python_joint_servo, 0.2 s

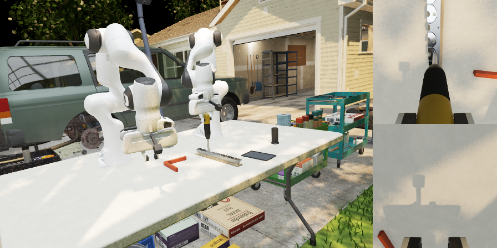R joints -5 13 -3 128 2 47 5, 570 -432 160, -13 4 -99, -26 -97 -1, 24. L joints 24 -4 23 143 2 41 45, 378 25 210, 0 0 -100, 0 -100 0, 33. Camera 1389 -882 447, -78 60 -19, 62 78 -8
right.servo_j([-0.086, 0.225, -0.056, 2.237, 0.042, 0.821, 0.085])
right.gripper.move(0.024)
left.servo_j([0.412, -0.070, 0.402, 2.494, 0.040, 0.717, 0.782])
left.gripper.move(0.033)

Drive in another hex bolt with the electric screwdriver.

left.servo_j([0.412, -0.062, 0.401, 2.505, 0.043, 0.696, 0.779])
left.gripper.move(0.000)
